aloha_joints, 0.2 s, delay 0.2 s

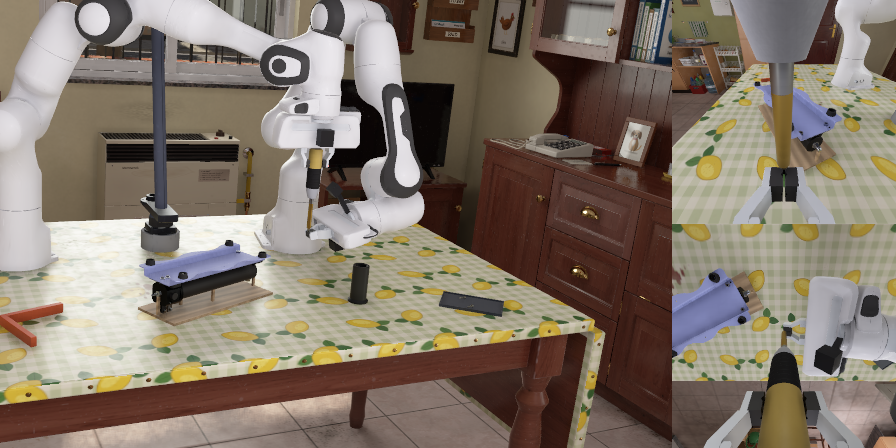R joints 66 26 -8 84 4 70 57, 416 230 320, 0 0 -100, 0 100 0, 31. L joints -17 13 6 151 75 80 16, 414 241 151, 0 -98 -21, -100 0 0, 2. Camera 2086 -572 699, -85 44 -27, 44 89 9
[-0.304, 0.229, 0.103, 2.637, 1.311, 1.403, 0.280, 0.02, 1.144, 0.455, -0.146, 1.470, 0.075, 1.224, 0.989, 0.39]

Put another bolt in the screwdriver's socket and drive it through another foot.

[-0.304, 0.229, 0.103, 2.637, 1.311, 1.403, 0.281, 0.03, 1.143, 0.459, -0.145, 1.472, 0.075, 1.218, 0.989, 0.00]
